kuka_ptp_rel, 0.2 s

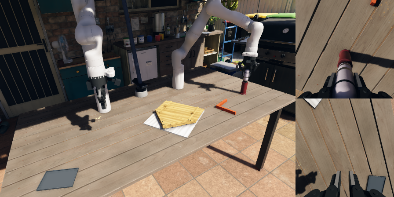R joints -5 14 7 102 -2 65 83, 439 -398 251, 0 0 -100, 94 -33 0, 14. L joints -17 37 37 89 -24 62 120, 450 650 166, 1 1 -100, -86 -50 -1, 32. Camera 1196 -535 641, -80 39 -46, 47 88 -7

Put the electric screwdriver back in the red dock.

L: PTP_REL {A1 -0.10, A2 0.05, A3 -0.05, A4 -0.08, A5 -0.06, A6 0.16, A7 0.03}
L: GRIP(56.0)
